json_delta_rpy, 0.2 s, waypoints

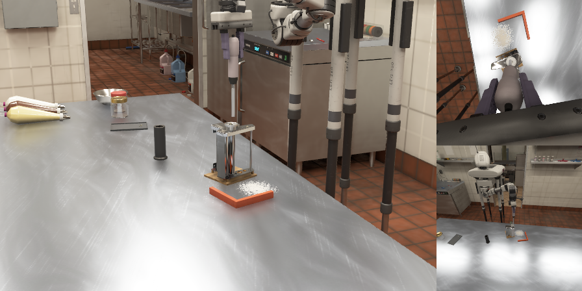R 638 431 387, -2 9 -100, 98 18 0, 35. Base. Camera 1280 1997 648, -34 -89 -30, -93 36 -1

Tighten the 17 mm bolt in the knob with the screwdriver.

{"arm": {"position": {"x": 1.5, "y": -8.3, "z": -10.7}, "rotation": {"roll": -0.2, "pitch": -0.4, "yaw": 0.0}, "grip": 0.23}}
